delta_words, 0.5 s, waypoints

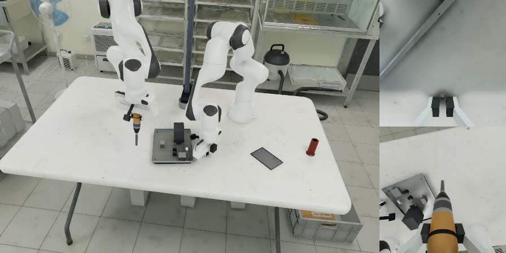R -221 815 1150, -2 100 8, -95 -5 29, 35. L 126 1063 1179, 0 100 0, 63 0 78, 9. Camera 1075, 2 60 80, 100 -4 0

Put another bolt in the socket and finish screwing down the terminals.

R right 4 up 1 away 1 close 35 L up 2 close 9
